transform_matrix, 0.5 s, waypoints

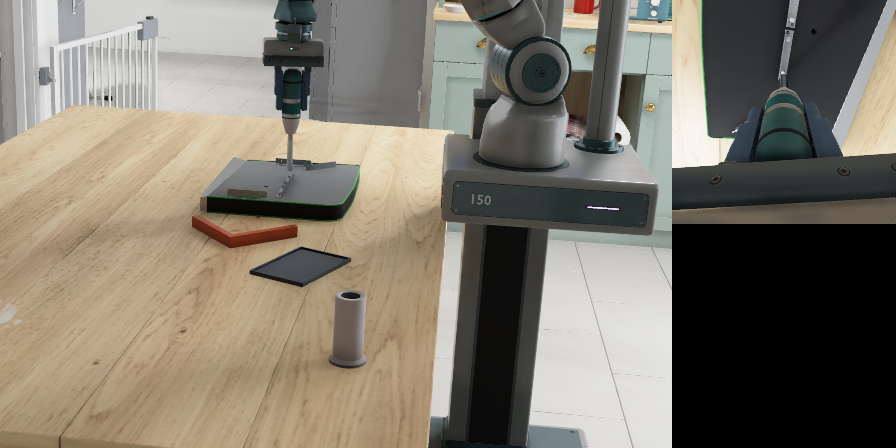R -106 -423 177, 0 0 -100, 23 -97 0, 36. Base. Camera 1964 -151 581, -95 -8 -29, -10 99 4
matrix: 0.973 0.230 0.002 -0.106 0.230 -0.973 0.002 -0.423 0.002 -0.002 -1.000 0.177; gripper: 0.036
base: 0.000 0.000 0.000

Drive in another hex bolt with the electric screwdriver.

matrix: 0.973 0.230 0.005 -0.101 0.230 -0.973 0.003 -0.422 0.006 -0.002 -1.000 0.169; gripper: 0.026
